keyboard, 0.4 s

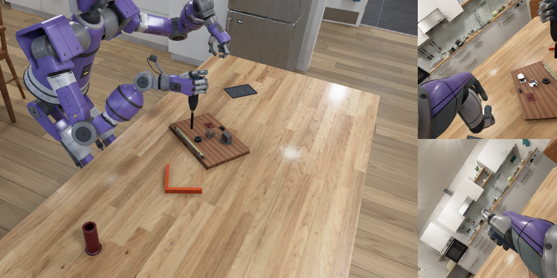R 42 624 1158, 83 -3 55, 55 -1 -83, 0, tips 65 95 80, 22 49 84, 5 46 83, -12 45 82. L 91 679 1442, 0 100 0, -82 0 57, 5, tips 18 -32 106, 18 -61 108, 6 -44 74, -10 -40 66. Base. Camera 1717, 5 62 79, 100 -8 0

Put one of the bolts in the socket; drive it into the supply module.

B -11 56 0.2
